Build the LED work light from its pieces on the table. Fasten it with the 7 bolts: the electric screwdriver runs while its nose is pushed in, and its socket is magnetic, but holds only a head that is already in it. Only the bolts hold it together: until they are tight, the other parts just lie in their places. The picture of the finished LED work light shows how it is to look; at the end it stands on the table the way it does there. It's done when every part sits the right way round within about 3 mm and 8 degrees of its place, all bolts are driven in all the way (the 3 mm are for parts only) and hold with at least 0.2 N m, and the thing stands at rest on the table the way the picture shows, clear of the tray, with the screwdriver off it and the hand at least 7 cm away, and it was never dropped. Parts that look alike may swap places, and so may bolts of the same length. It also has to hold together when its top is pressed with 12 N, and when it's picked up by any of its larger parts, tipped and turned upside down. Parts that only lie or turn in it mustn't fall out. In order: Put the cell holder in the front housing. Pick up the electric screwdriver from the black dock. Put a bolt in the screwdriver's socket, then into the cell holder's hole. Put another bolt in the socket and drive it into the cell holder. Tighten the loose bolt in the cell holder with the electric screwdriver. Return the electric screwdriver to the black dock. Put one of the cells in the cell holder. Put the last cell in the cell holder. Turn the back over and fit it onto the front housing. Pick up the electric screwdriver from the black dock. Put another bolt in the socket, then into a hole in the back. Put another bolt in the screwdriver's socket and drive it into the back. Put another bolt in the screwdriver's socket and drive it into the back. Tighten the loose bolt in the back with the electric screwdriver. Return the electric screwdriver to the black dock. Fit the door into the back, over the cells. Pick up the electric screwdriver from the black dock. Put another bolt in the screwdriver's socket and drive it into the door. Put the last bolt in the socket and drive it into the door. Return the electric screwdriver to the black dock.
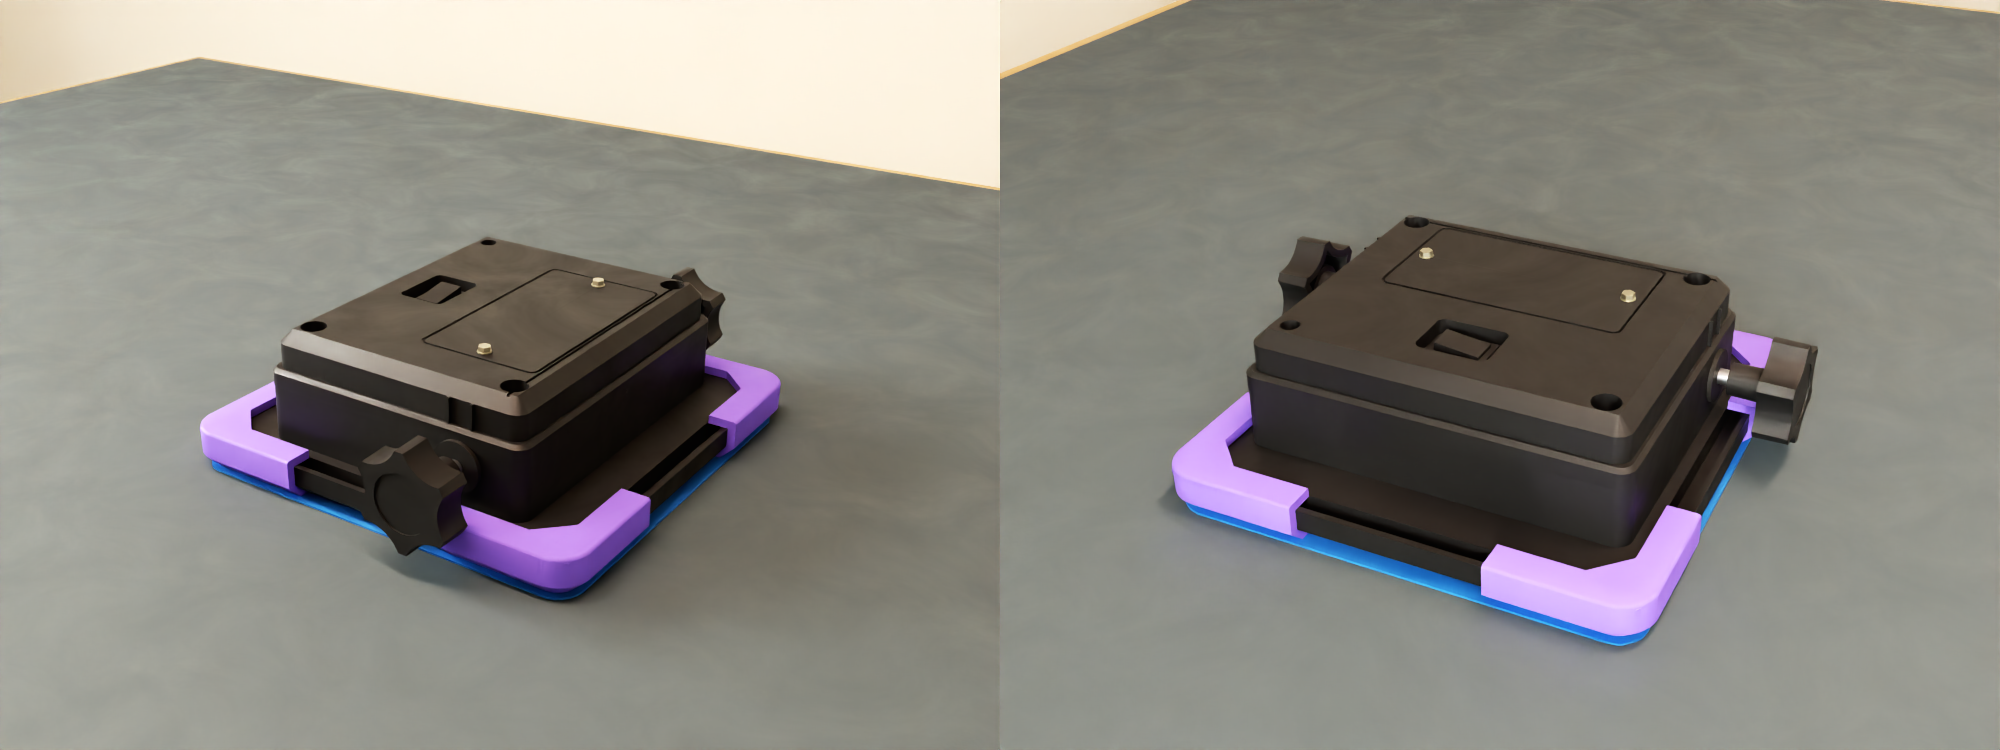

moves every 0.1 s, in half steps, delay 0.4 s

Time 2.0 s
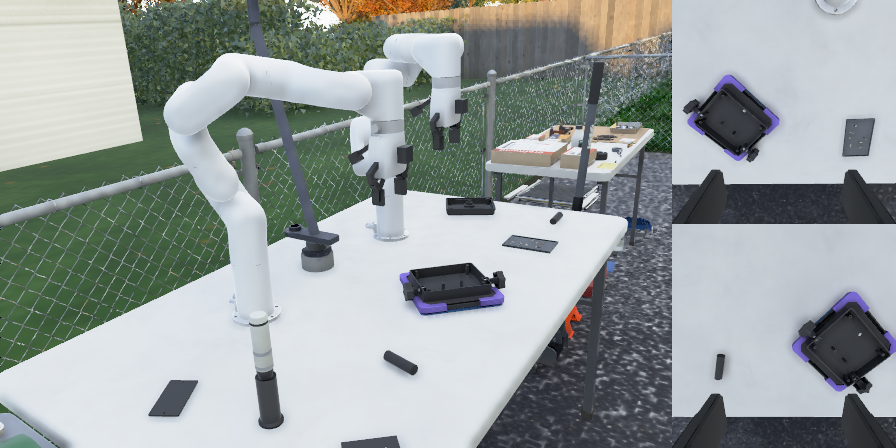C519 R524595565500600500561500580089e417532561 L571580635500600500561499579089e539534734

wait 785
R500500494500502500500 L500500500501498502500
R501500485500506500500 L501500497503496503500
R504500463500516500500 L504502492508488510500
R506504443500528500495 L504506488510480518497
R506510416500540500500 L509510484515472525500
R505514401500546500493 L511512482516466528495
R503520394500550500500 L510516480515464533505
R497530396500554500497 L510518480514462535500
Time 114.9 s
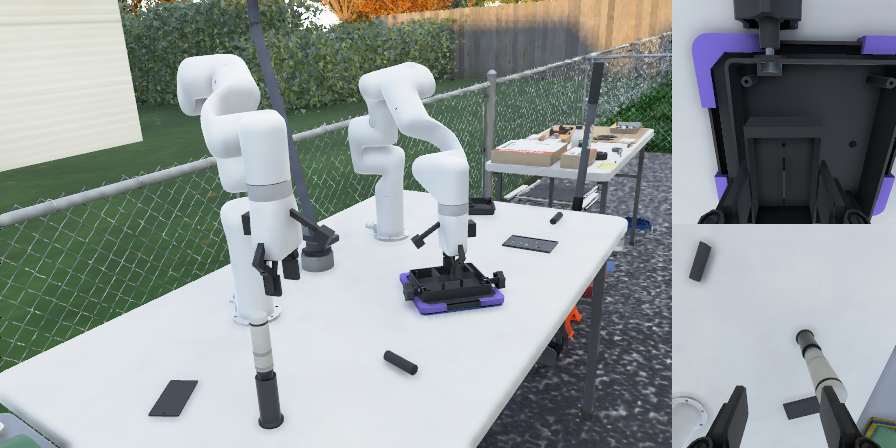C519 R465604476502600499456500410059e433529579 L565651582500600501486499599050e532538668

hold
R497502499
hold
hold
hold
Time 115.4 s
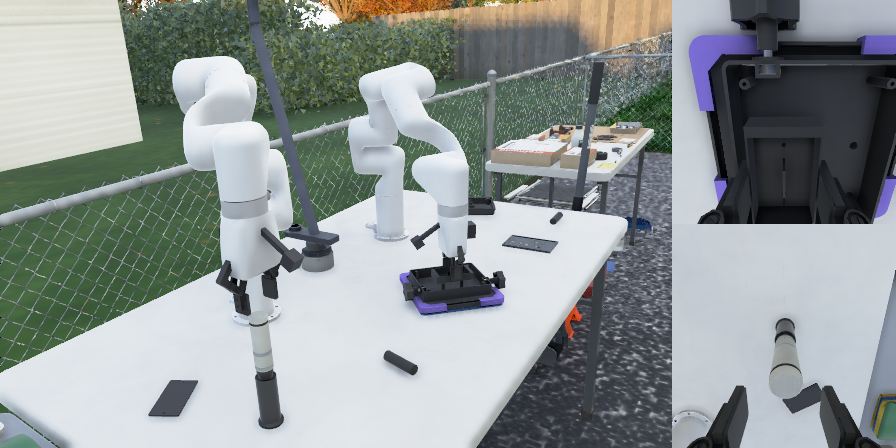C519 R456607468500600500439500421059e435528571 L564652582500600501487499599050e532538668

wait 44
L503502501498502501500
L503504501
L503508501
L498510501
L501512502
L501510502
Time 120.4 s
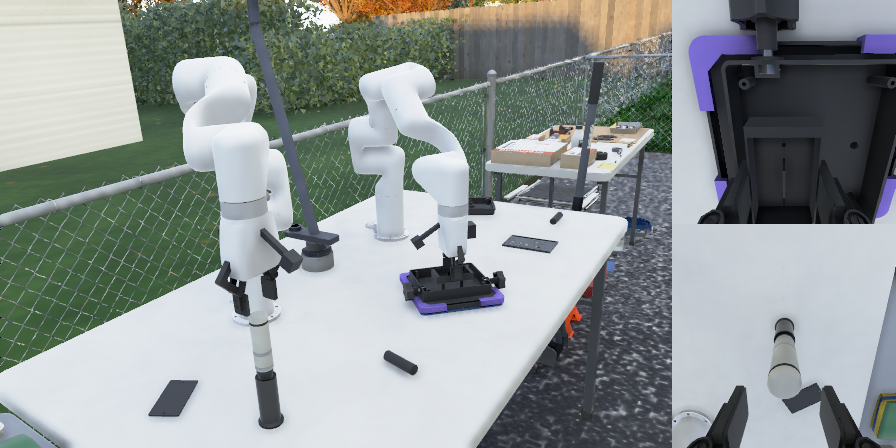C519 R456608468500600500439500420060e435528571 L565652582500600501487499599050e532538668

L501510502
L498508501
L500506500
hold
L500500500
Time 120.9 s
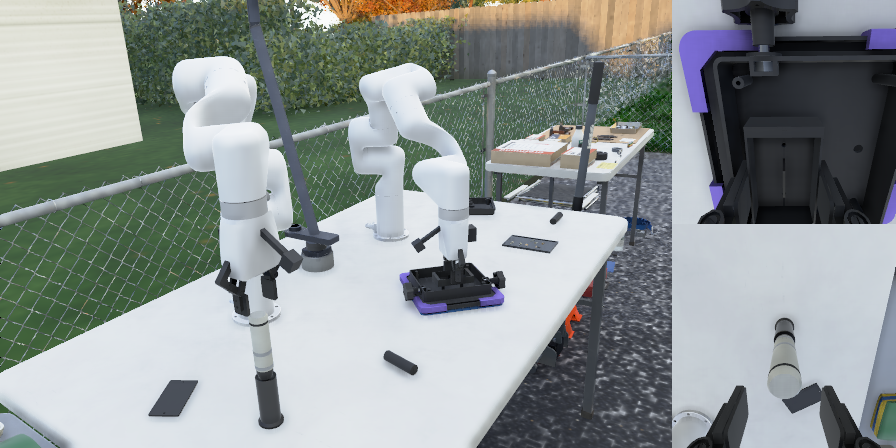C519 R456608468500600500439500420059e435528571 L565655583500600500487500599050e532539667

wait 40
L500500500500500500515
L500500500500500500512
hold
hold
hold
hold
L500498500
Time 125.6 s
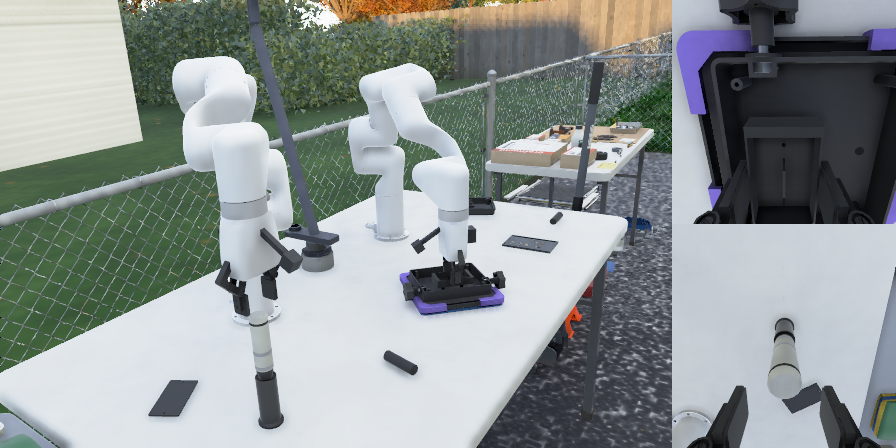C519 R456608468500600500439500420059e435528571 L565655583500600500487500599058e532539667

L500494500
L500486500
L500476500
L498472501
L498478501
L498488501
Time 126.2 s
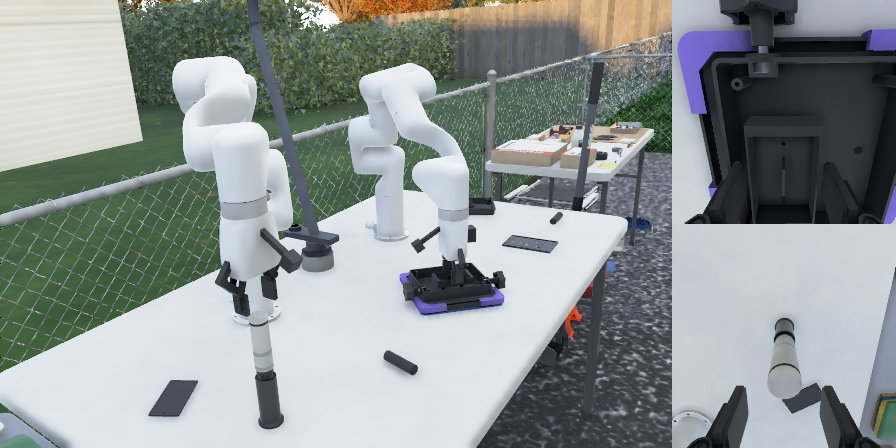C519 R456608468500600500439500420059e435528571 L565654583500600500487500599062e532539667

hold
hold
hold
hold
hold
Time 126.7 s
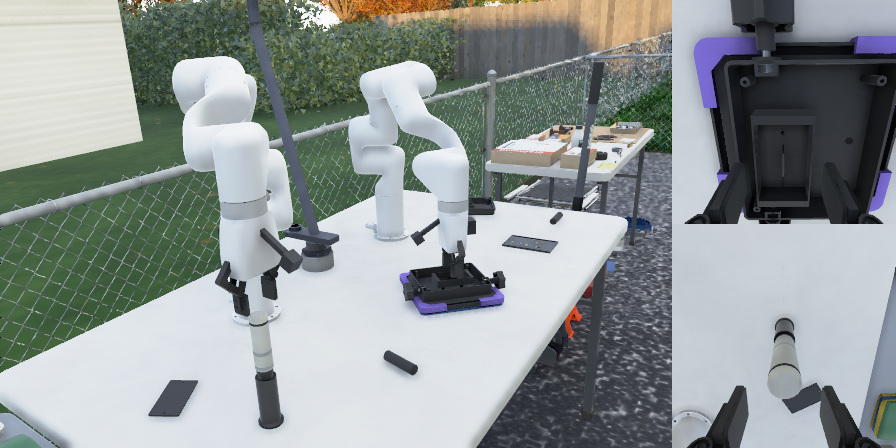C519 R456608468500600500439500420059e435528571 L565649583500600500487500599062e533537670

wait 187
R500504500 L504500501500498500503
R500514500 L511498503
R499528503 L528492508500494500494
R499542503497500499500 L547482514500492500500
R498548501 L570478525499488498484
R500550500 L588476536499484498500
R500546500 L595482546499482498494
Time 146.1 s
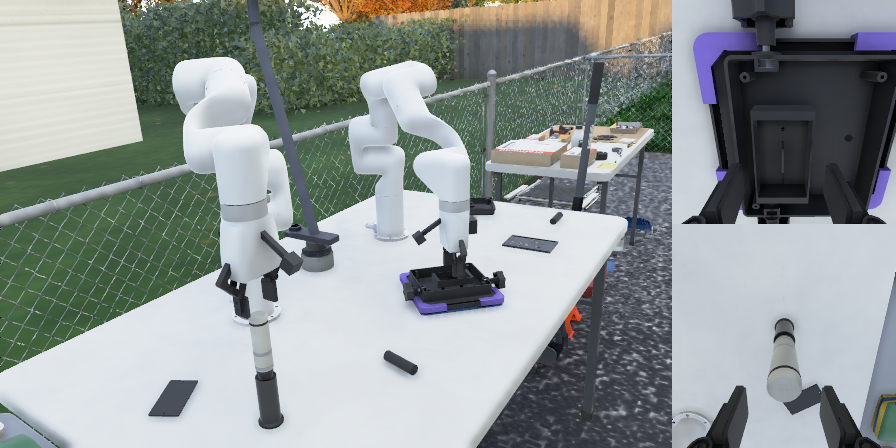C519 R456609468500600500439500420059e435528571 L566649583500600500486500599065e533537670

R501544502 L600486553501480497500
R501540502 L595490559501480497491
R503530501 L590492563501480497500e515496512
R500518500 L595496570501480497491
R500510500 L592498573501482497500
